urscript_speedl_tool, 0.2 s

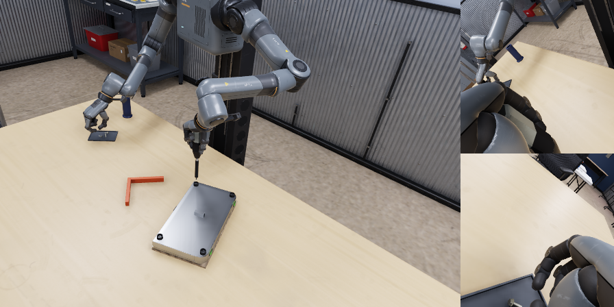R -511 815 1264, -1 100 -2, -74 -2 -68, 2, tips 17 33 107, 25 60 109, 6 43 74, -13 40 66. L -51 643 941, 0 100 1, 55 0 -83, 25, tips 17 -28 123, 26 -70 124, 6 -69 125, -14 -43 57. Base. Camera 848, 5 57 82, 100 -9 0

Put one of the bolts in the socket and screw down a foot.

speedl(in_tool([0.000, 0.000, 0.000, 0.00, 0.00, 0.00]), a=5) # right
rq_move(248) # right
set_thumb([0.000, 0.000, 0.000]) # right
set_index([0.000, 0.000, 0.000]) # right
set_middle([0.000, 0.000, 0.000]) # right
set_ring([0.000, 0.000, 0.000]) # right
speedl(in_tool([-0.001, 0.002, 0.007, 0.00, 0.00, 0.00]), a=5) # left
rq_move(229) # left
set_thumb([0.000, 0.000, 0.000]) # left
set_index([0.000, 0.000, 0.000]) # left
set_middle([0.000, 0.000, 0.000]) # left
set_ring([0.000, 0.000, 0.000]) # left
set_base([0.000, 0.000, 0.00])
